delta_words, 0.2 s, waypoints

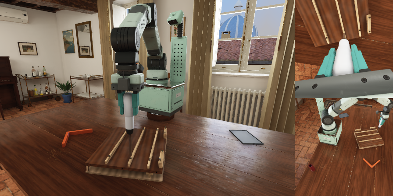R -62 170 506, 0 100 2, 98 0 -22, 34. Camera 406, 0 24 97, 100 1 0

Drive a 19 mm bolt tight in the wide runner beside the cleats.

R up 4 close 34
